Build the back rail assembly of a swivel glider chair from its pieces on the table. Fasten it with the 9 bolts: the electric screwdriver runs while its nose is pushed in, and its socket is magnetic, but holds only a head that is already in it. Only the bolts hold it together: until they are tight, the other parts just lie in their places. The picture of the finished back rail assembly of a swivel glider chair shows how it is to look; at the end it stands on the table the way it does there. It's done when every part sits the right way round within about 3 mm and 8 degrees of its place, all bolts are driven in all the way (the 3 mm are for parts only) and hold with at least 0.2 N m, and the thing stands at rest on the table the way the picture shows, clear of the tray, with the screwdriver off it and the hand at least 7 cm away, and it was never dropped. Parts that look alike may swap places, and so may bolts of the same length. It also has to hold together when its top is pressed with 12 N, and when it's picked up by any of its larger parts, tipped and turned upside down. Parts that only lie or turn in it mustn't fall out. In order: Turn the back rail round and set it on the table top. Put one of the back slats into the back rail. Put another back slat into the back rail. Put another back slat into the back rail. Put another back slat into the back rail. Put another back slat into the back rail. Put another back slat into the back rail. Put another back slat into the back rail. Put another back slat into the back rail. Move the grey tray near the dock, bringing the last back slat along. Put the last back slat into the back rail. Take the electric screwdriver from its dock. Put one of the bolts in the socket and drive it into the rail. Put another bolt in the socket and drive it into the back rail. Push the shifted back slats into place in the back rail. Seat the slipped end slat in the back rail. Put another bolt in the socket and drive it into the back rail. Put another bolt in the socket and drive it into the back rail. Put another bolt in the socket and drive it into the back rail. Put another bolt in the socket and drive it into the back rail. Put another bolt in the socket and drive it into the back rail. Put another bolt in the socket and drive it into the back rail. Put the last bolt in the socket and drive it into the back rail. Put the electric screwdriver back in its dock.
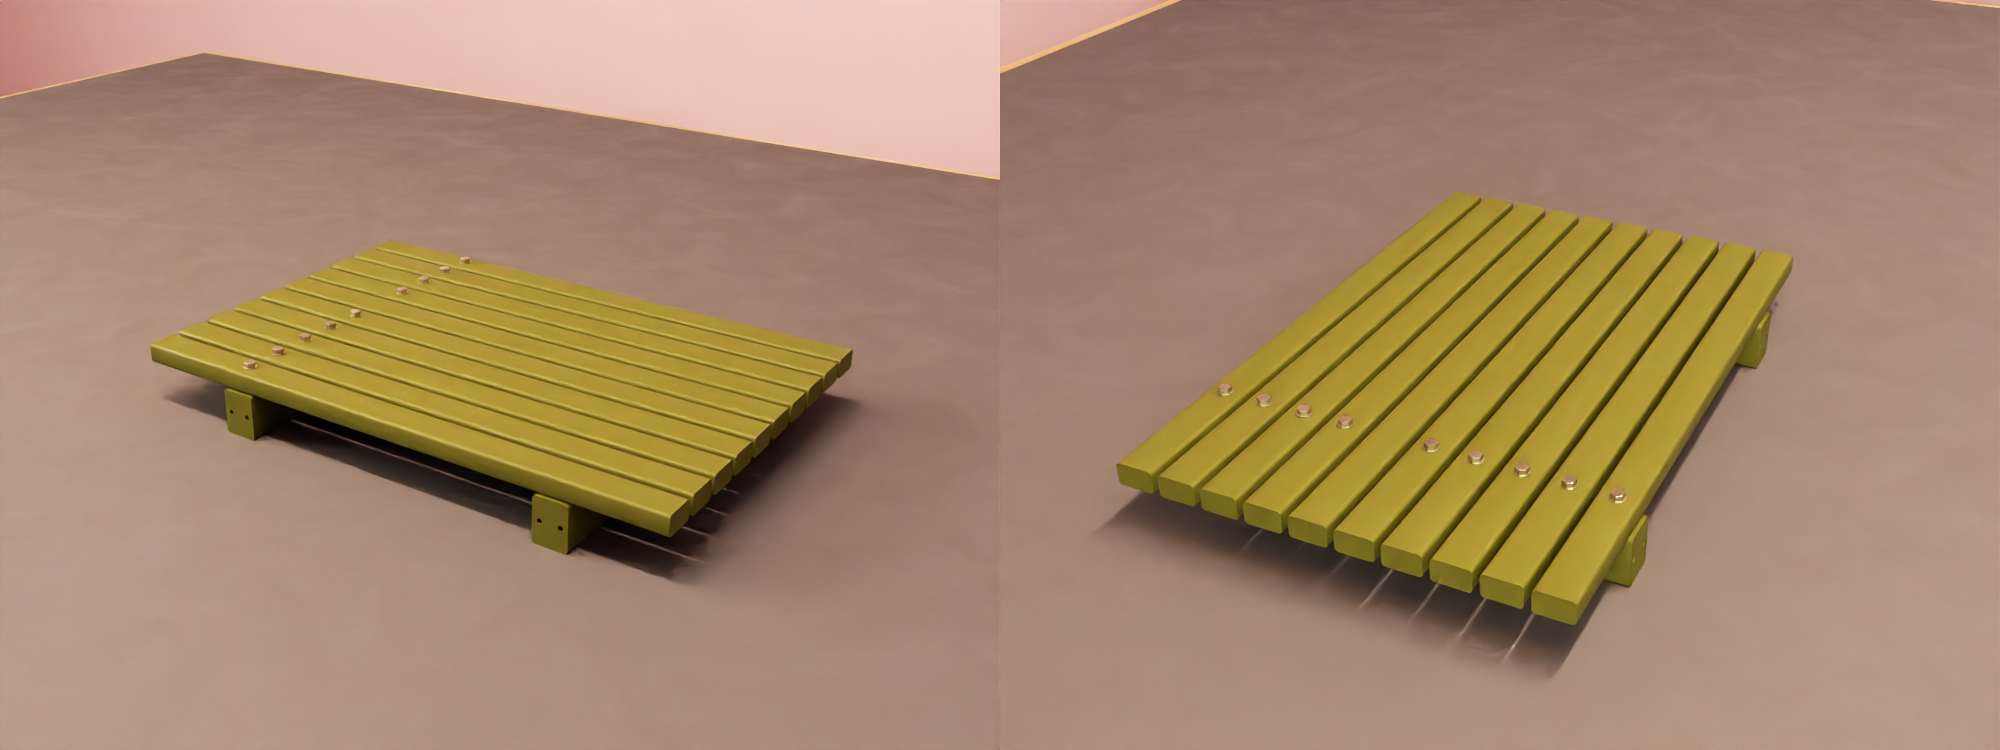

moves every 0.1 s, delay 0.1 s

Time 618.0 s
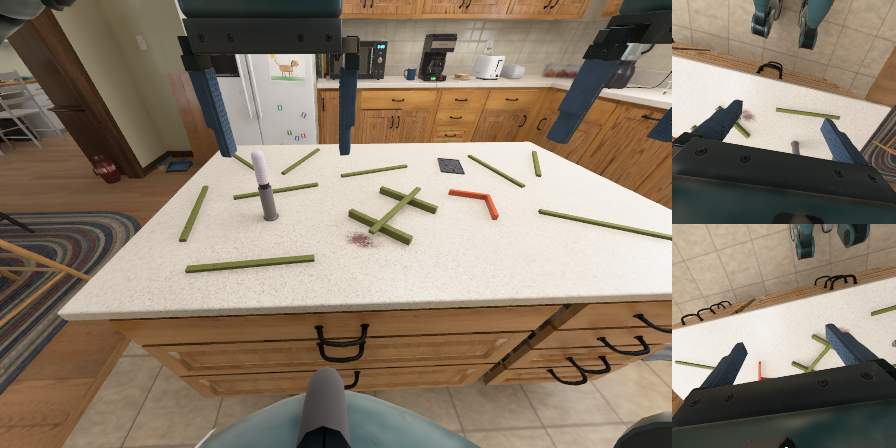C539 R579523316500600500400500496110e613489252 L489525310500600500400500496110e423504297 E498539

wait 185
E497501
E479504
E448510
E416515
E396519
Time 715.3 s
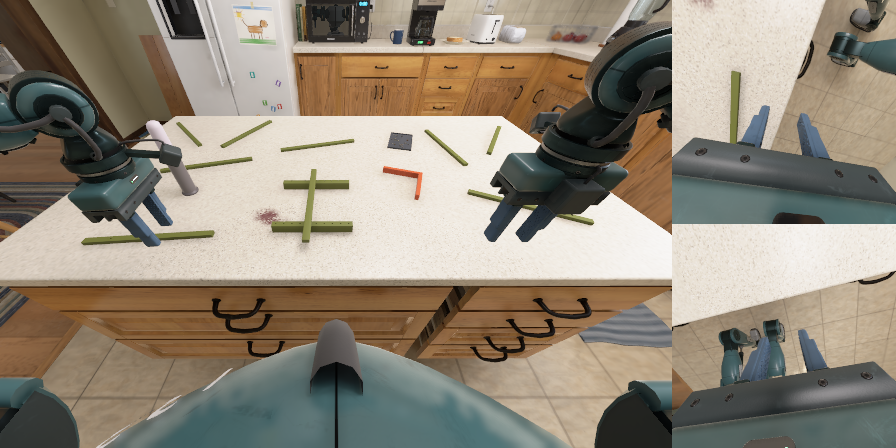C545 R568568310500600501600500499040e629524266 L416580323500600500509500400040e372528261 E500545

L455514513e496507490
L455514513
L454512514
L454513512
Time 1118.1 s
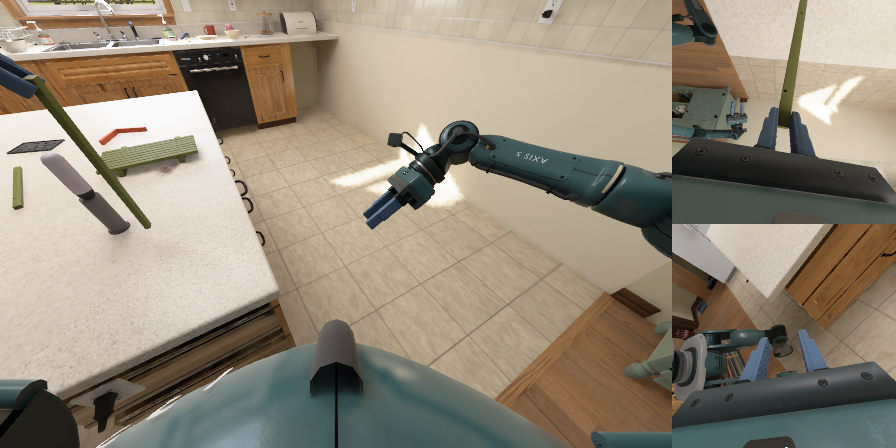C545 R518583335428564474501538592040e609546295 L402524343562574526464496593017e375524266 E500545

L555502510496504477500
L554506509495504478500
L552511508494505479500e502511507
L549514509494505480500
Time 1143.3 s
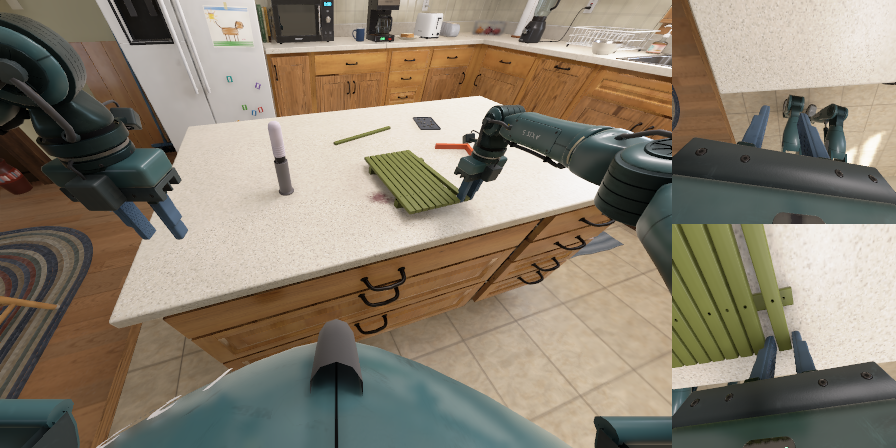C545 R594604379500600499594500534022e595539305 L436567310500600500600500500040e375532271 E500545

R500487499
R506484501500501500500
R514490504501504501500
R520498506501505501500
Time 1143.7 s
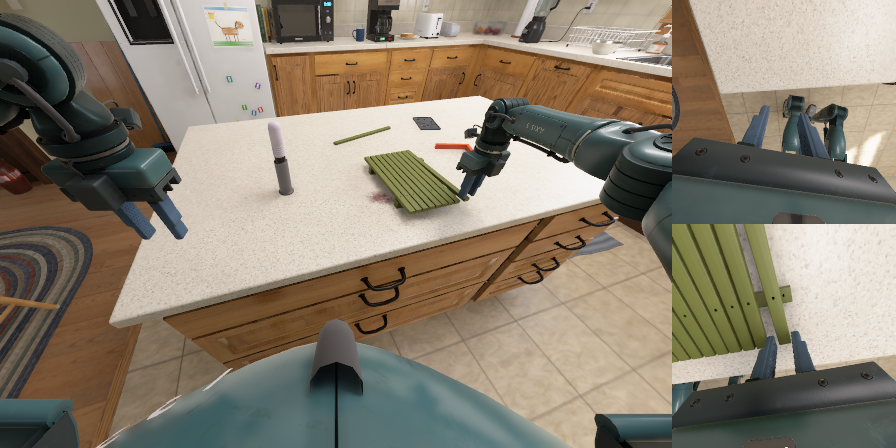C545 R596599380500600500594500533022e594537306 L436567310500600500600500500040e375532271 E500545

R521502507
R514506504
R505511501
R499511499
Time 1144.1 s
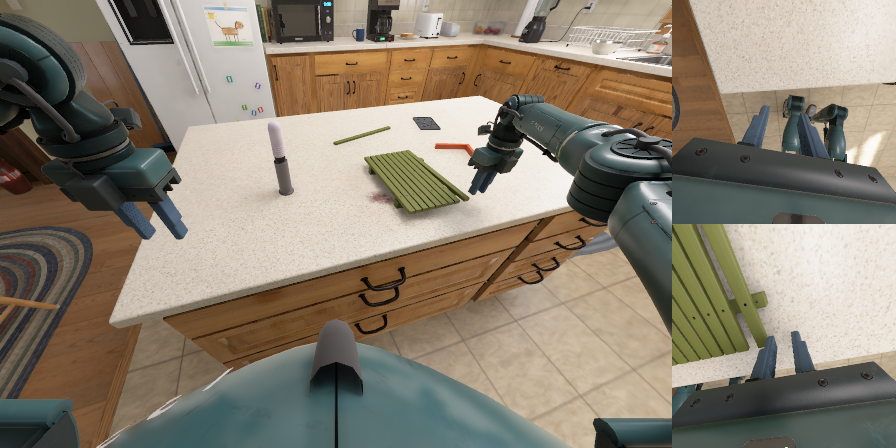C545 R603600382499600500595501530022e588541308 L436567310500600500600500500040e375532270 E500545

R494506498
R493502498
R494500498
R495499499
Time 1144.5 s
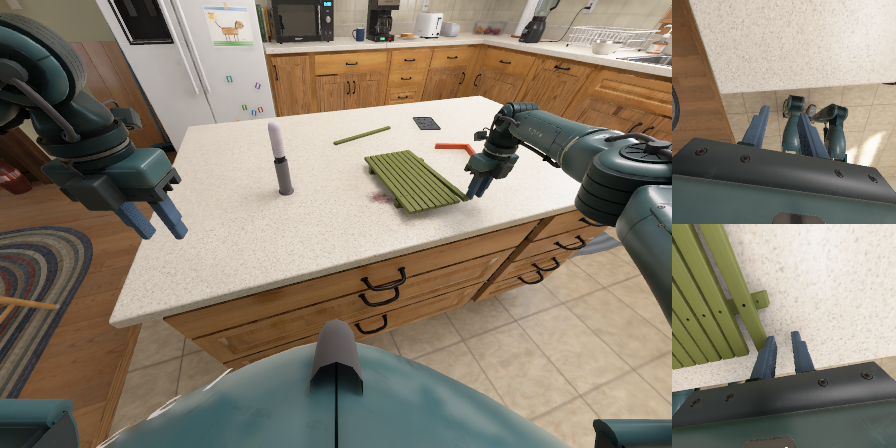C545 R601603381500600500595500530022e592541307 L436566310500600500600500500040e375532271 E500545

R496499499
R496500499
R497501499
R500500500
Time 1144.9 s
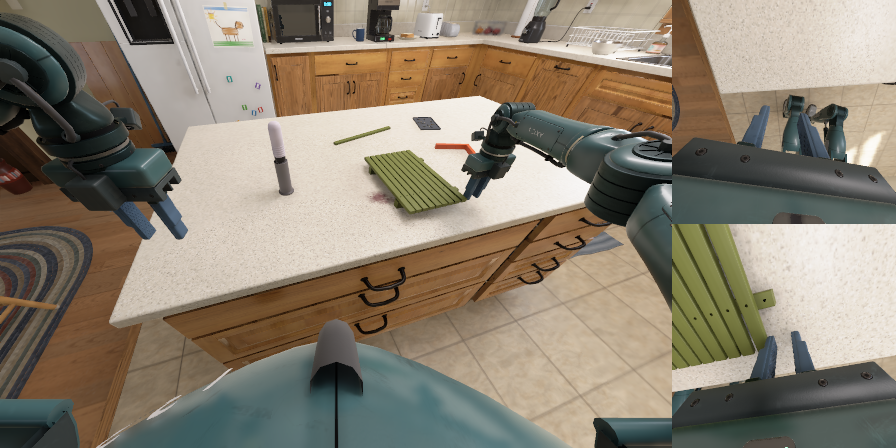C545 R599603381500600500595500530022e593540306 L436567310500600500600500500040e375532271 E500545

R504499501
R504495501
R504489501
R503482501
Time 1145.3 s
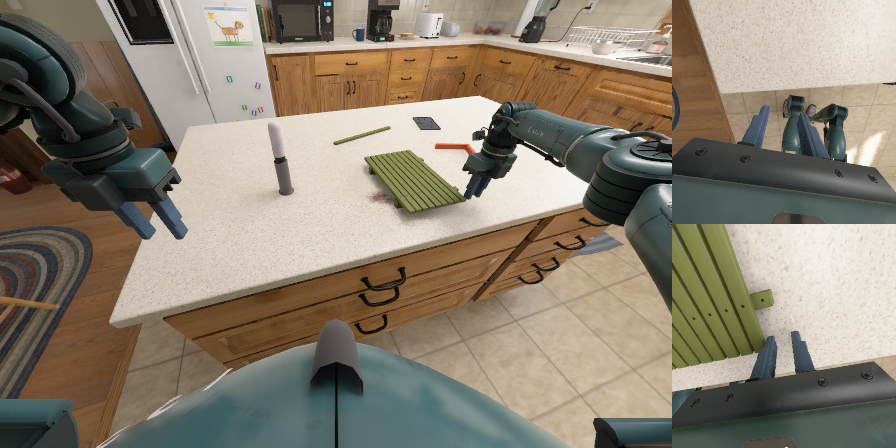C545 R600602381500600500595500530022e592539306 L436567310500600500600500500040e375532270 E500545

R501479501
R500483501
R499492500
hold
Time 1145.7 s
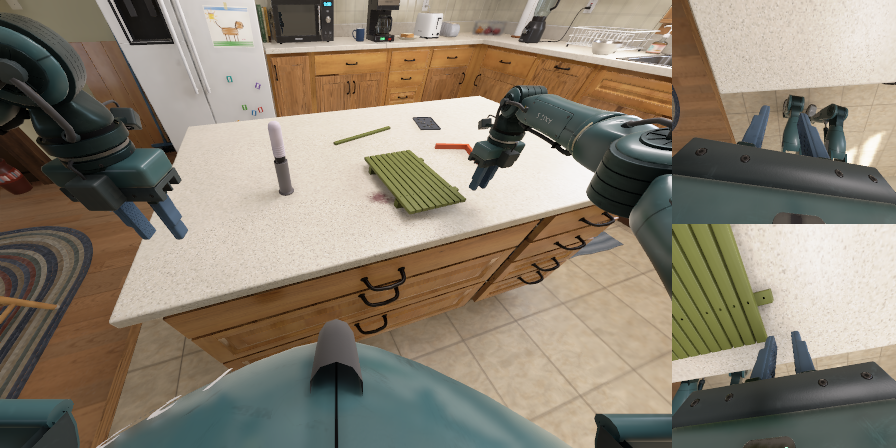C545 R601594381500600500595500530022e592536307 L436567310500600500600500500040e375532271 E500545

hold
hold
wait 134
R498498495500500500505 L500501501500503500500
R494494486500502500500 L500503503499509500500
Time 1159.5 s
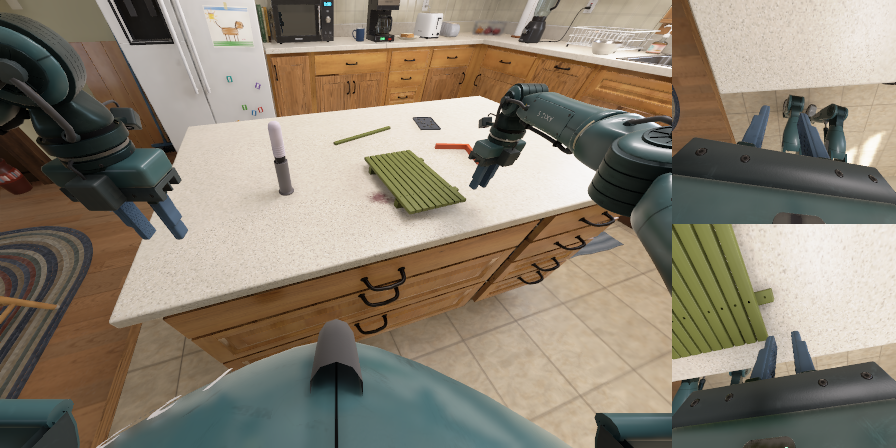C545 R600594381500600500595500530022e594536306 L436567310500600500600500499040e375532271 E500545

R490490477500503500500 L500505504499515500500
R486487468500504500500 L500506505500519500500
R483485462500505500503e535481470 L500506505500521500500
R481484457499505500500 L500506506500523500500
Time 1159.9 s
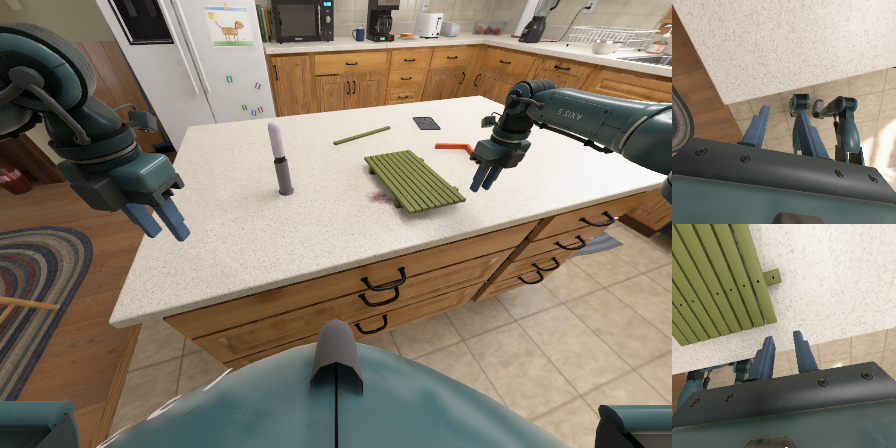C545 R596591372500600501596500526027e606531297 L436568312500600500598499480040e376533271 E500545

R480484454499505501504 L499507507500524500500
R480483452499506501500 L499508507500525500500
R479482452500506500503 L500508507500525500500
R478481451499506500500 L500506506500521500500
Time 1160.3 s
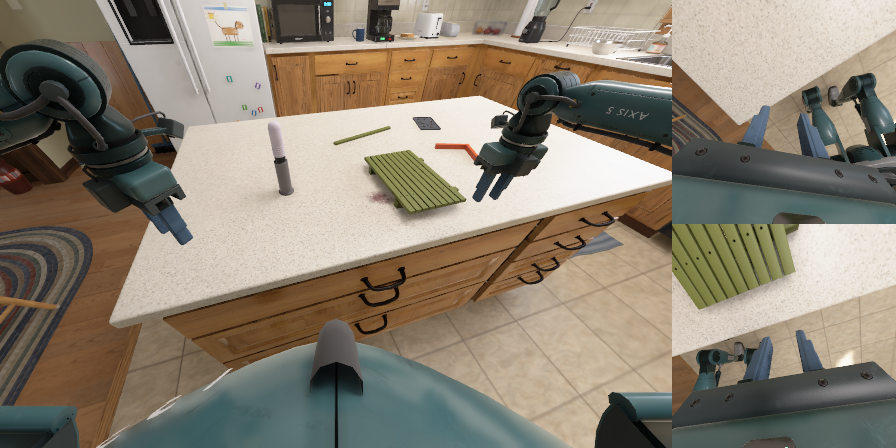C545 R588584353500600501598500518034e618525284 L436572315500600499585499447040e376535273 E500545

R478480451499506501503 L500505504500516500500e501499501
R479480452499506501500e513494476 L501503502501509500500
R479481452499506500500
R479481453499506500500
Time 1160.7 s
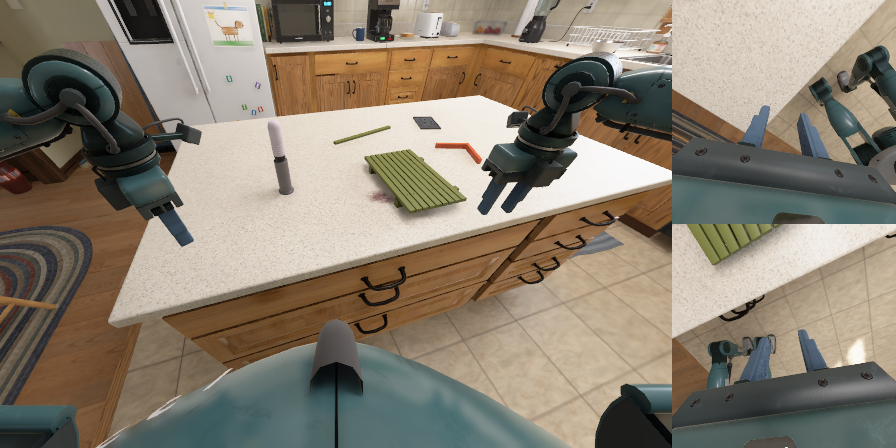C545 R579575333500600501600500510040e625523273 L436573317500600499570500428040e377534274 E500545

R479482455499506500500
R482485463499505500500
R486490472499503500500
R492495484
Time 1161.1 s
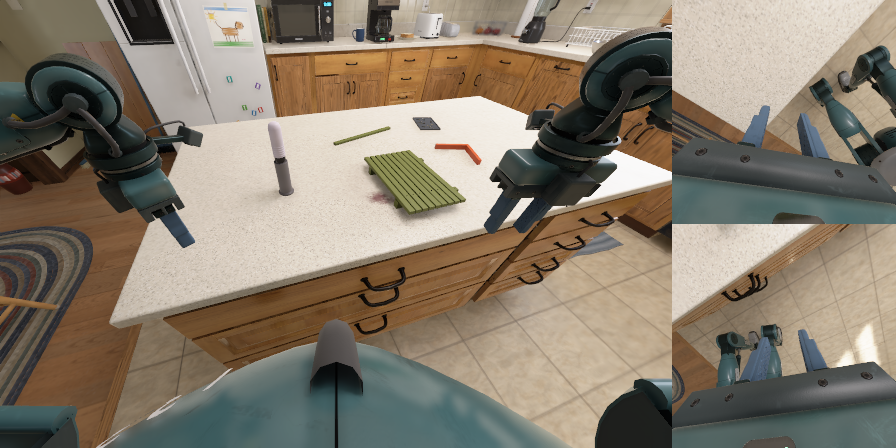C545 R569568313500600502600500501040e628522266 L436574317500600500570500428040e376535274 E500545

R497498495
hold
hold
hold
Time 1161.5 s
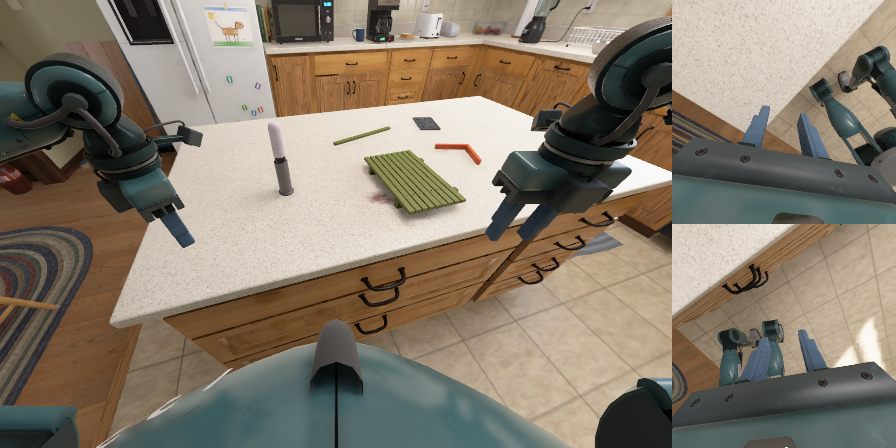C545 R568567310500600501600500500040e628522266 L436574317500600500570500428040e376535273 E500545

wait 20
B500501501
B499505502
B497509504
L499500500 B496513506
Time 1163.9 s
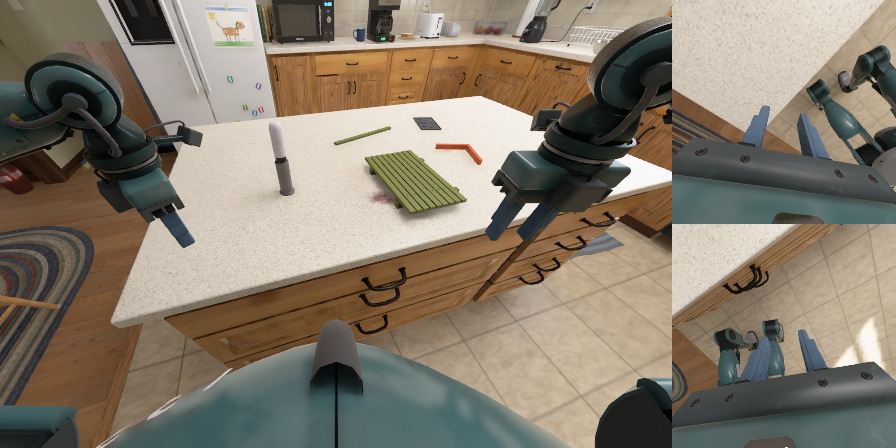C545 R568567310500600501600500501040e628522266 L436574317500600500570500428040e376535273 E500545

B495516509
B495520510
B494523512
B493526513
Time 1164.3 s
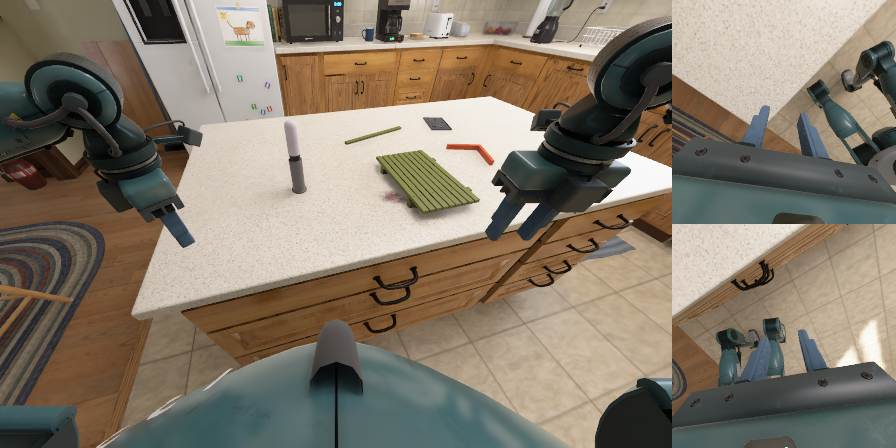C545 R568567310500600501600500501040e628522266 L436574317500600500570500428040e376535273 E500545

B492529515
B491532516
B490534517
B489536518
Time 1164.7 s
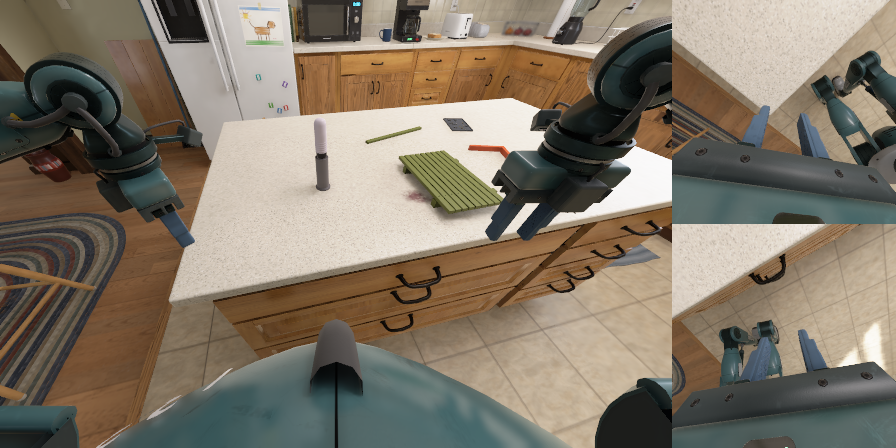C545 R568567310500600501600500501040e628522266 L436574317500600500570500428040e376535273 E500545

B489537519
B489538519
B489538519
B489539520
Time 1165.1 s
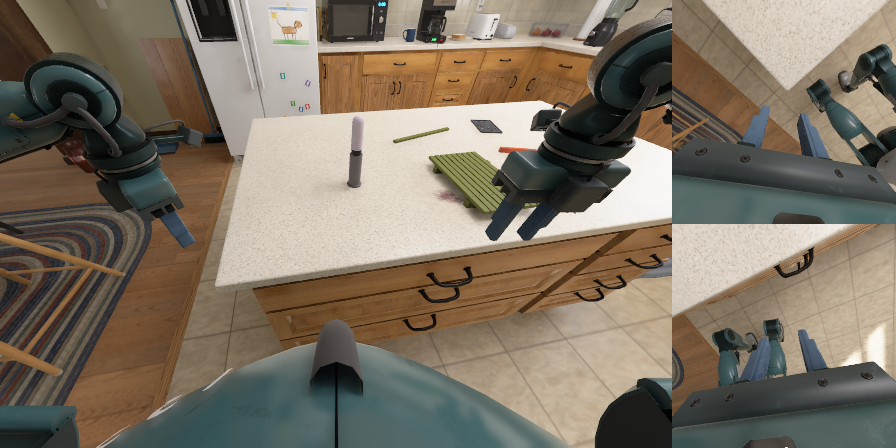C545 R568567310500600501600500501040e628522266 L436574317500600500570500428040e377535273 E500545

B489539520
B489538519
B489537519
B490536518
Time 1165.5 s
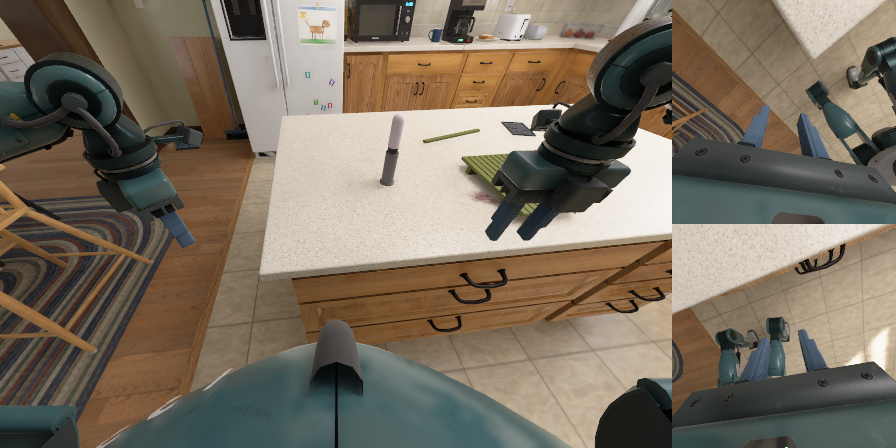C545 R568567310500600501600500501040e626521266 L436574317500600500570500428040e374535272 E500545

B491534517
B491532516
B491529515
B492527514
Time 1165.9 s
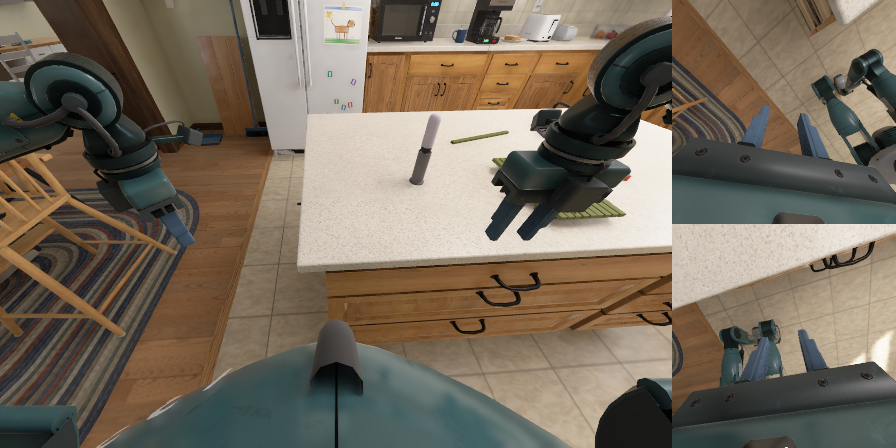C545 R568567310500600501600500501040e628521266 L436574317500600500570500428040e376535273 E500545

B493524512
B495521510
B496517508
B496513507
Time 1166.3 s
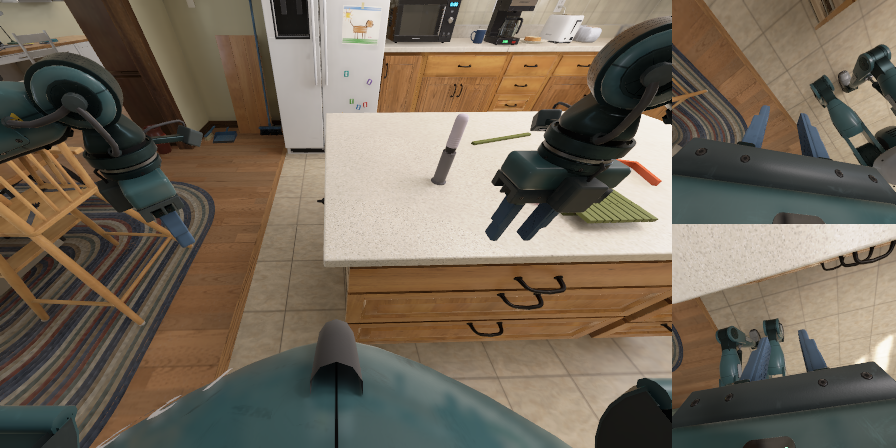C545 R568567310500600501600500501040e629522266 L436574317500600500570500428040e377535273 E500545

B497509505
B498506503
hold
B501502499
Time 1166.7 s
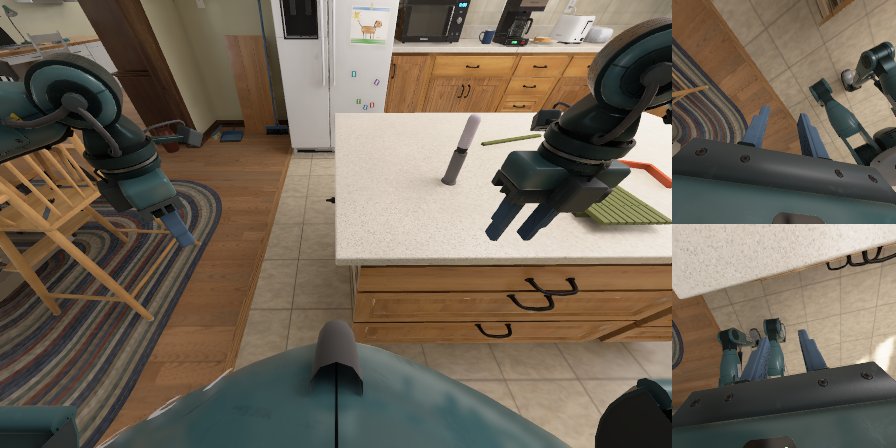C545 R568567310500600501600500501040e628522266 L436574317500600500570500428040e376535273 E500545

B501503496
B502506494
B502508492
B503511490
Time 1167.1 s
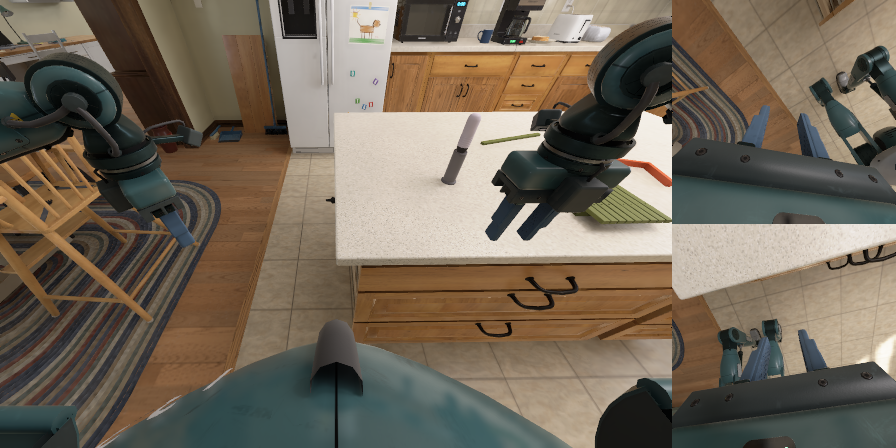C545 R568567310500600501600500501040e628522266 L436574317500600500570500428040e376535273 E500545

B503513487
B504515485
B504517483
B505520481
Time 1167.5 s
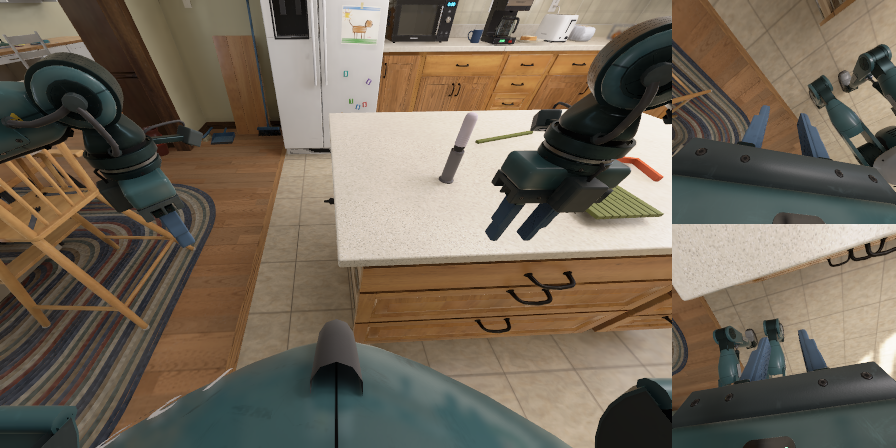C545 R568567310500600501600500501040e628522265 L436574317500600500570500428040e376535275 E500545

B506522479
B506523477
B507525475
B507526474
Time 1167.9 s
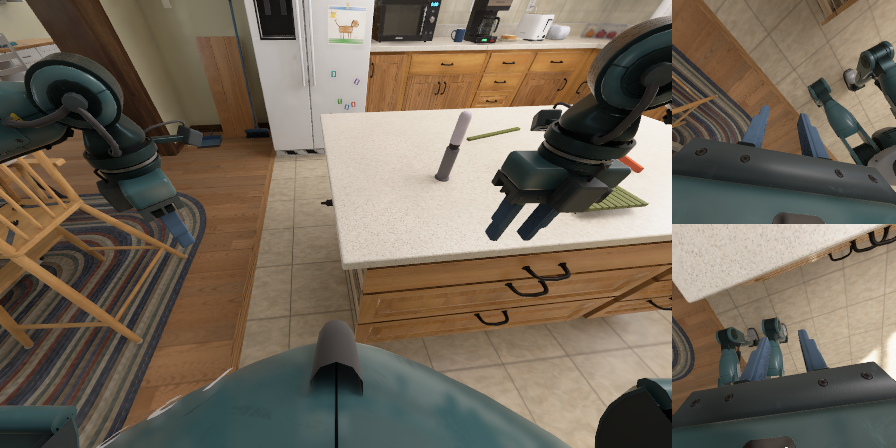C545 R568567310500600501600500501040e628522266 L436574317500600500570500428040e376535273 E500545

B508529472
B508530470
B509531469
B509533468
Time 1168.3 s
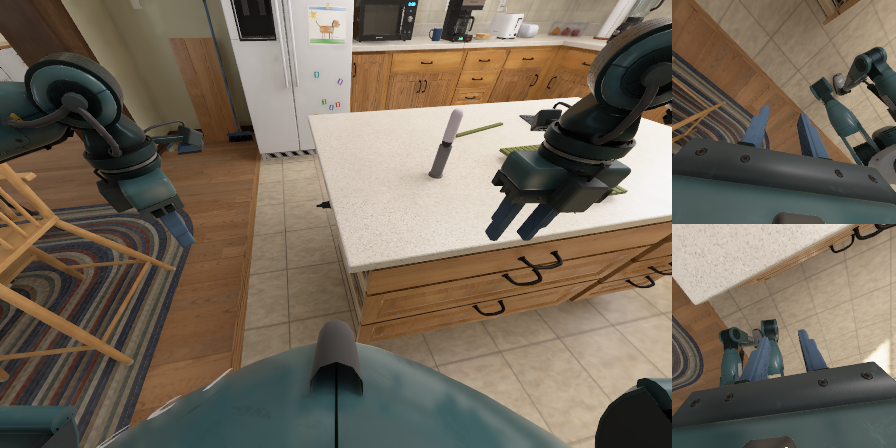C545 R568567310500600501600500501040e627522265 L436574317500600500570500428040e375535275 E500545

B509534466
B510536464
B510536464
B511537463
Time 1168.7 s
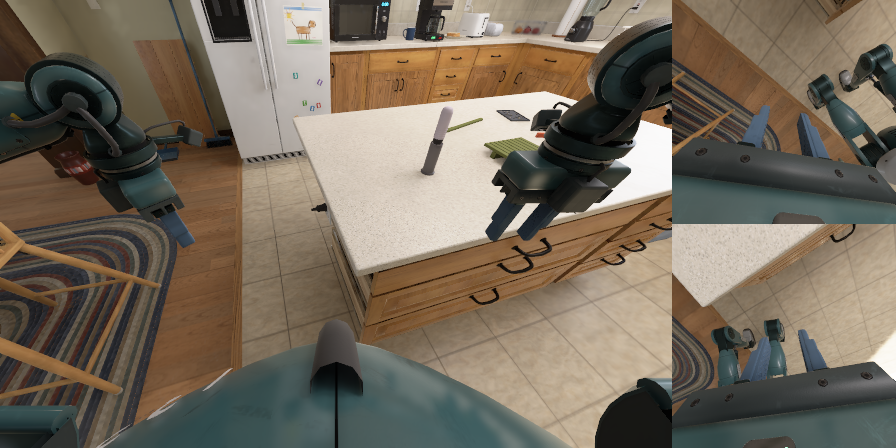C545 R568567310500600501600500501040e627522264 L436574317500600500570500428040e375535276 E500545

B511538462
R500500500 B511539461
B511540461
B511541460
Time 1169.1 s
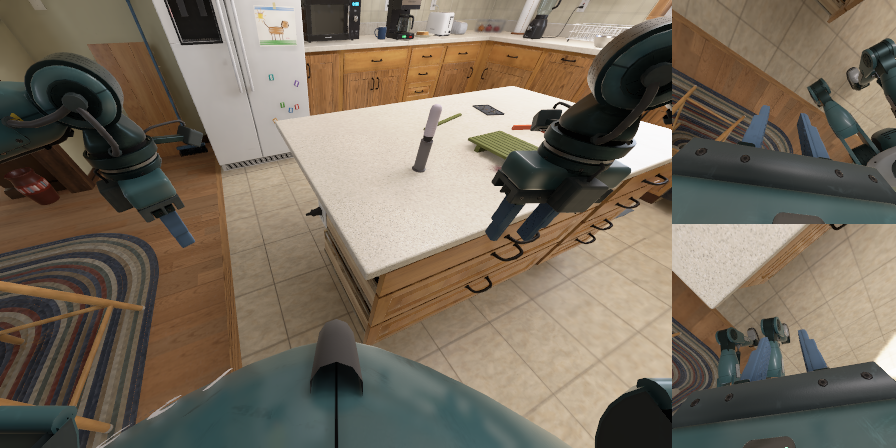C545 R568567310500600501600500501040e627522264 L436574317500600500570500428040e375535276 E500545

B511540460
B512540460
B512541460
B511541460
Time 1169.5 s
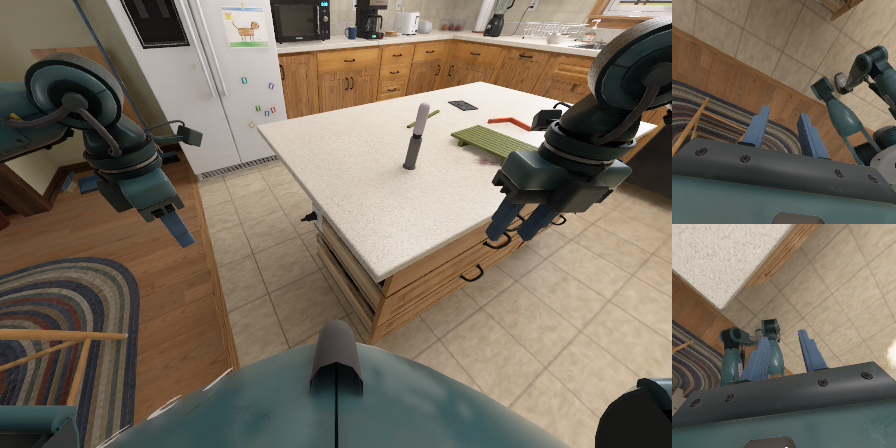C545 R568567310500600501600500501040e627522264 L436574317500600500570500428040e375535276 E500545

B511540460
B511540460
B511539461
B511539462
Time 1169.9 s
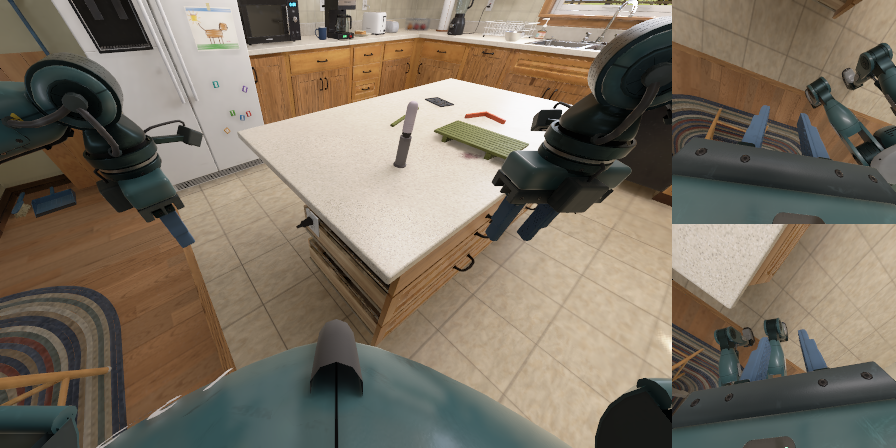C545 R568567310500600501600500501040e628522266 L436574317500600500570500428040e376535273 E500545

B511538462
B511537463
B510537464
B510536465
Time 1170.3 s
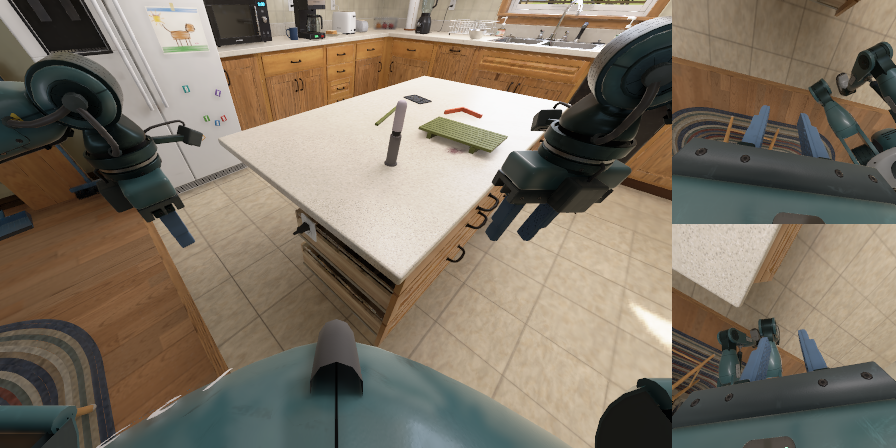C545 R568567310500600501600500501040e627522264 L436574317500600500570500428040e375535276 E500545

B509534466
B509533467
B509531469
B509530471
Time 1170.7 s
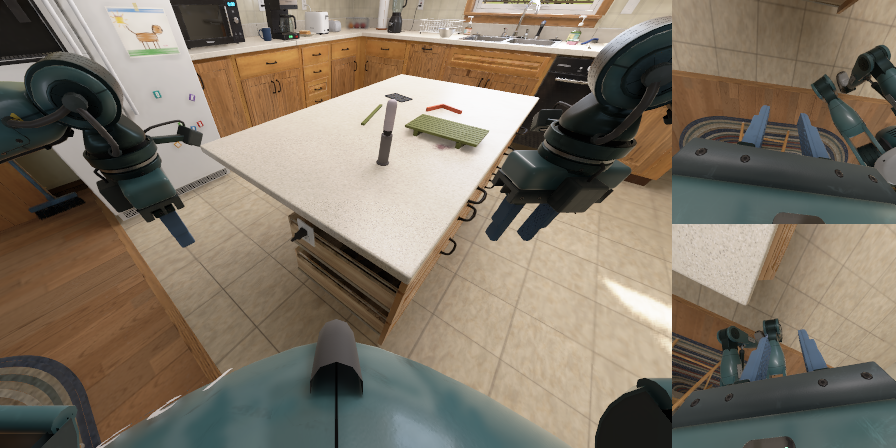C545 R568567310500600501600500501040e627522265 L436574317500600500570500428040e375535275 E500545

B508528472
B507527474
B506524476
B506523477
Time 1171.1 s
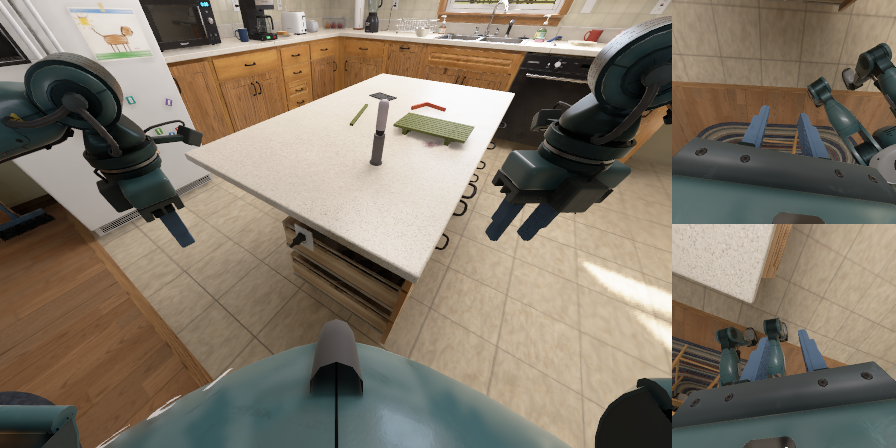C545 R568567310500600501600500501040e628522265 L436574317500600500570500428040e376535275 E500545

B506521479
B505519481
B504516484
B503515486
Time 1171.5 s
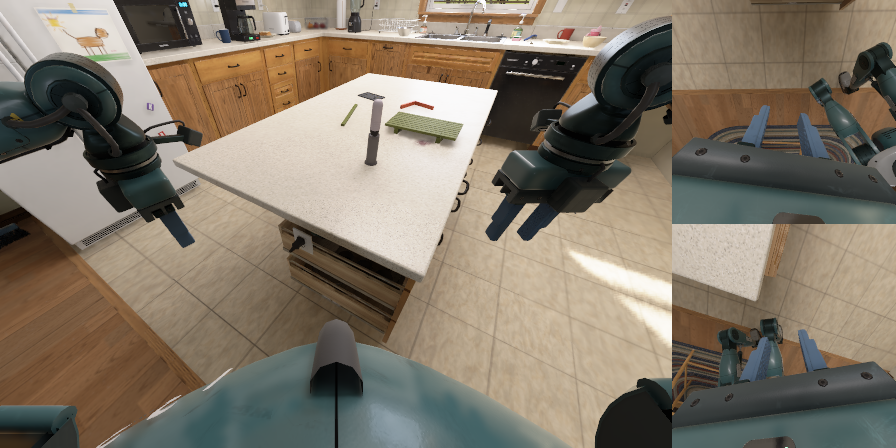C545 R568567310500600501600500501040e628522265 L436574317500600500570500428040e376535274 E500545

B503513488
B503510490
B502508492
B501506494
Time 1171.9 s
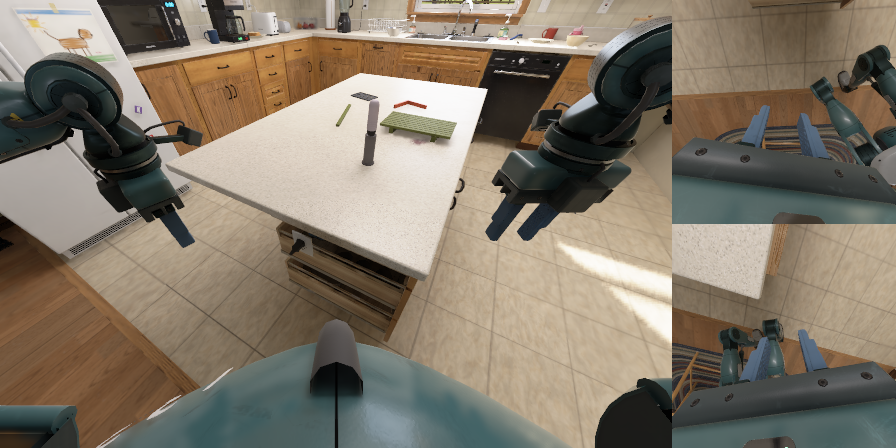C545 R568567310500600501600500501040e629522266 L436574317500600500570500428040e377535273 E500545

B501503496
hold
B502502501
B504506503
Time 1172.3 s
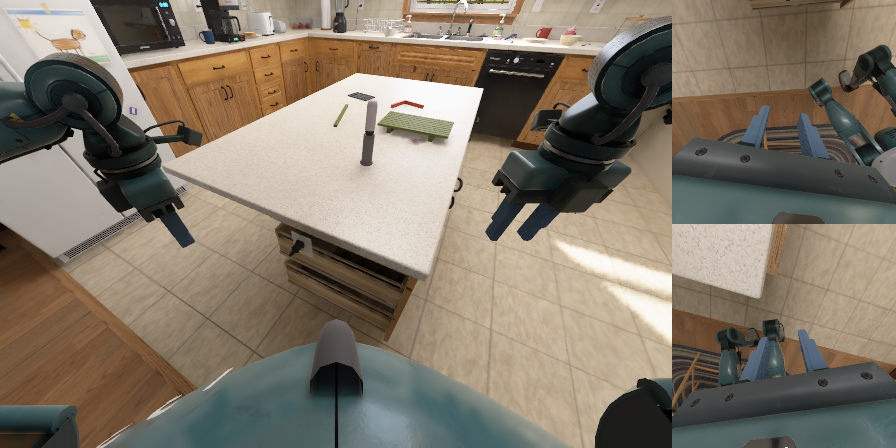C545 R568567310500600501600500501040e628522266 L436574317500600500570500428040e376535273 E500545

B508510503
B511513504
B513515505
B515519507
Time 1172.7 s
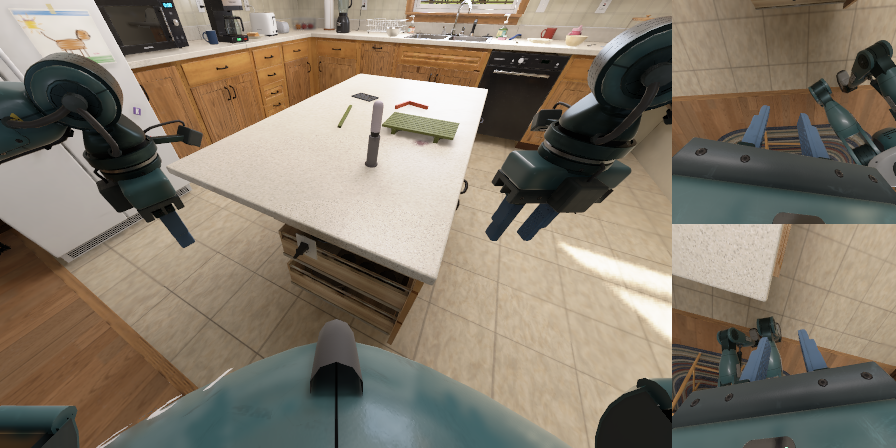C545 R568567310500600501600500501040e628522266 L436574317500600500570500428040e376535273 E500545

B518522508
B521525509
B523527510
B525530511
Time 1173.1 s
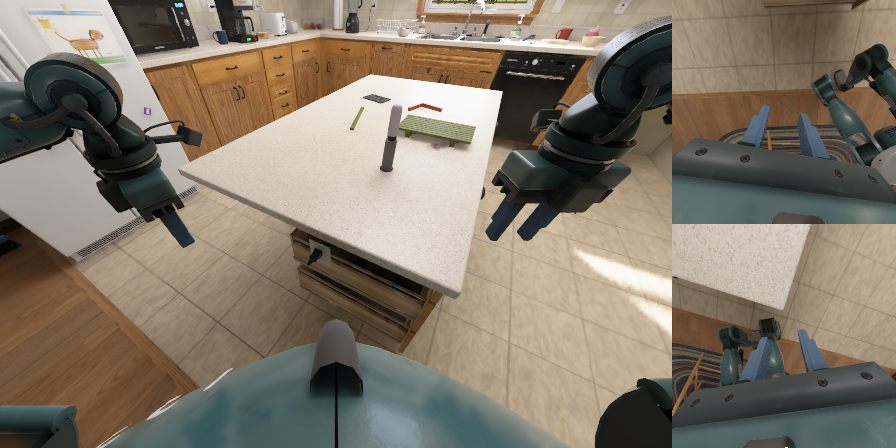C545 R568567310500600501600500501040e627522267 L436574317500600500570500428040e375535274 E500545

B526532511
B528534512
B530536513
B531537513
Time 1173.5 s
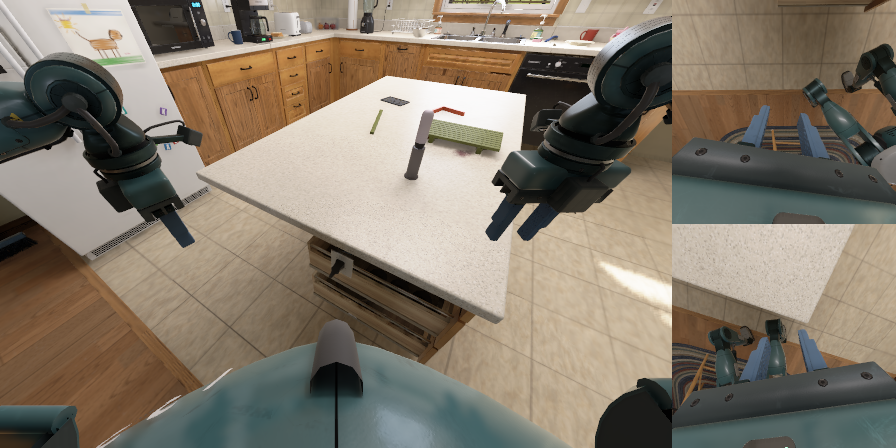C545 R568567310500600501600500501040e626522268 L436574317500600500570500428040e374535275 E500545

B531539513
B532540514
B533540514
B533539514
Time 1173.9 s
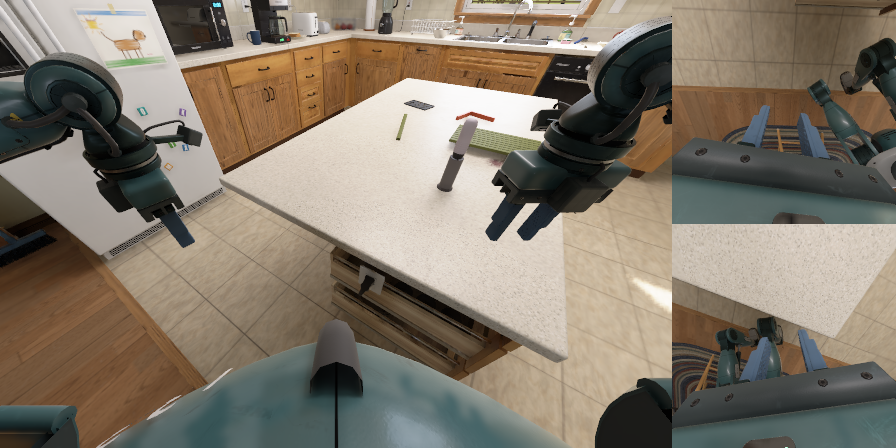C545 R568567310500600501600500501040e628522266 L436574317500600500570500428040e376535274 E500545

B532540514
B532540514
B532539514
B531538514
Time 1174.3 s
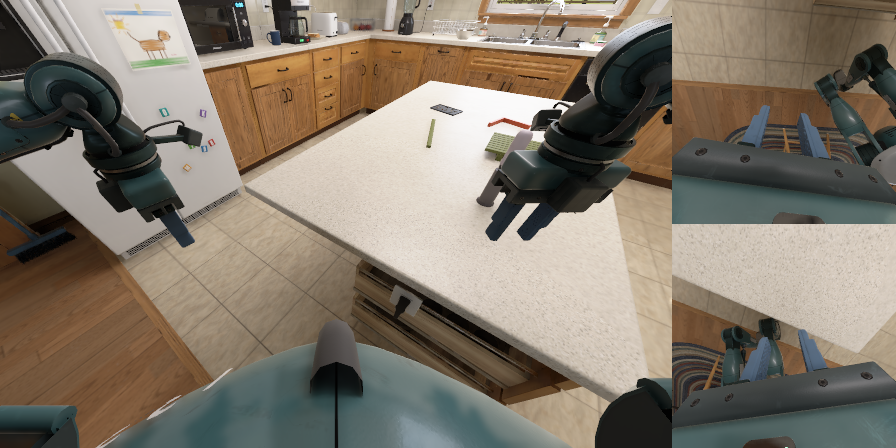C545 R568567310500600501600500501040e628522266 L436574317500600500570500428040e376535274 E500545

B530536513
B529535512
B528533512
B525531511
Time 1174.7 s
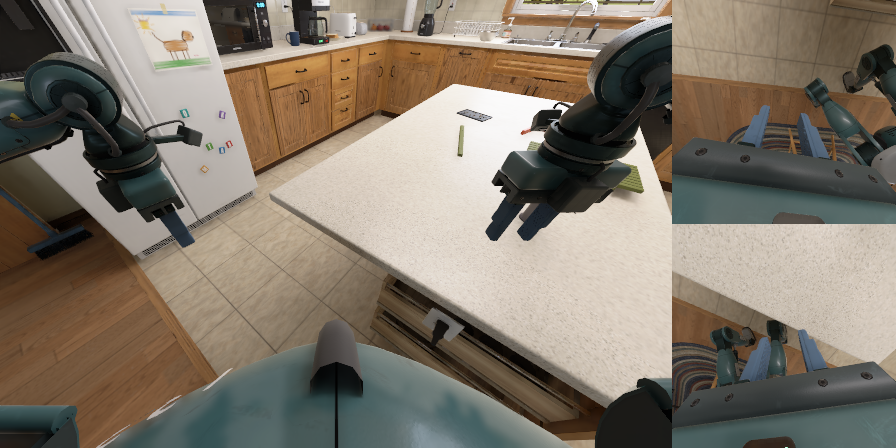C545 R568567310500600501600500501040e626522268 L436574317500600500570500428040e374535274 E500545

B523528510
B522526509
B520524508
B517521507
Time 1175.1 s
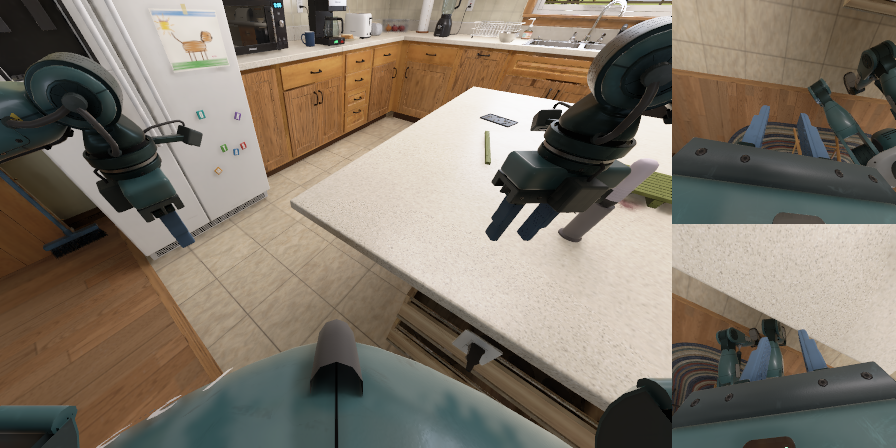C545 R568567310500600501600500501040e627522267 L436574317500600500570500428040e375535274 E500545

B514517507
B512514506
B509511504
B506507502
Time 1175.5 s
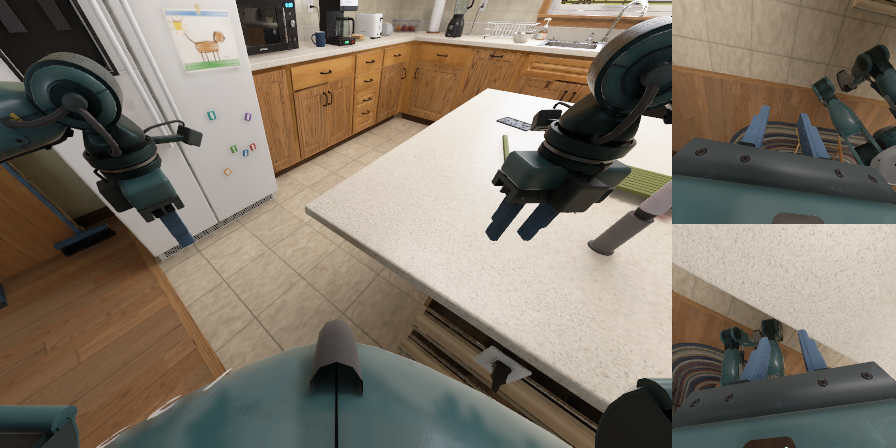C545 R568567310500600501600500501040e628521266 L436574317500600500570500428040e376535274 E500545

B503504501
hold
B501503498
B503506496
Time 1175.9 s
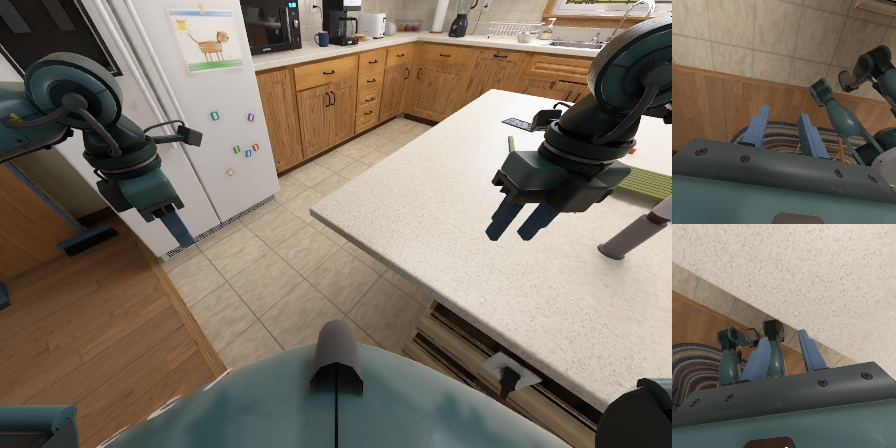C545 R568567310500600501600500501040e628521266 L436574317500600500570500428040e376535273 E500545

B506509494
B507512492
B509515490
B510518488
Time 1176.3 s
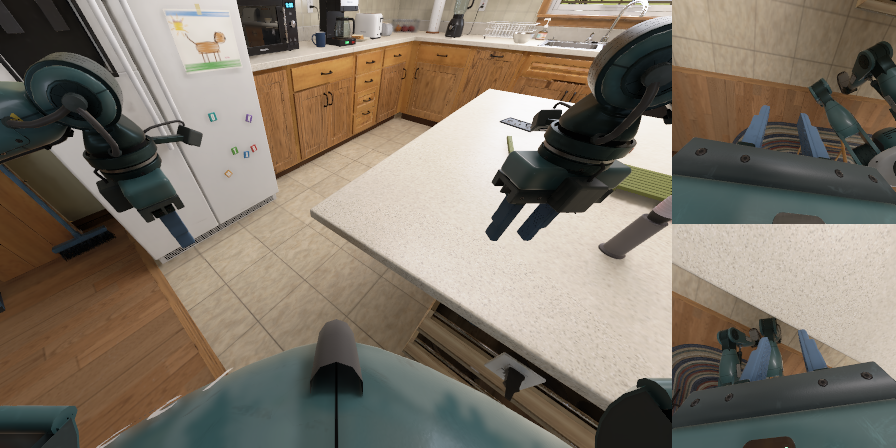C545 R568567310500600501600500501040e628522266 L436574317500600500570500428040e376535273 E500545

B512521487
B513524485
B514526483
B515528481
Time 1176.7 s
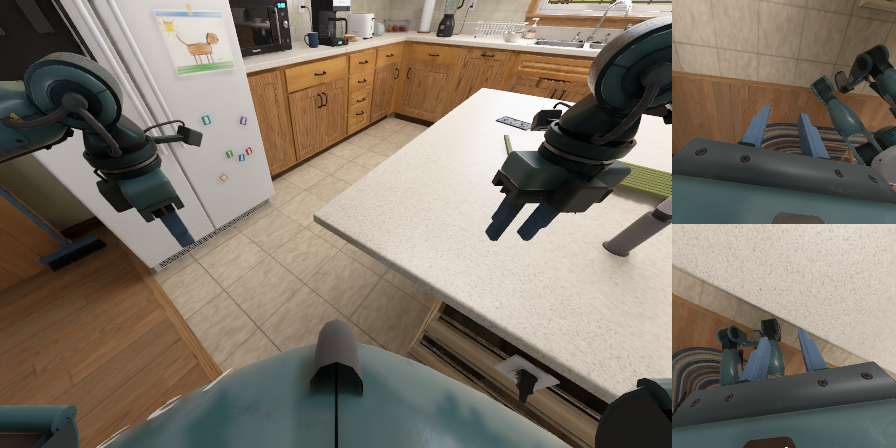C545 R568567310500600501600500501040e627522265 L436574317500600500570500428040e375535275 E500545

B517530480
B519532479
B520534478
B520535476
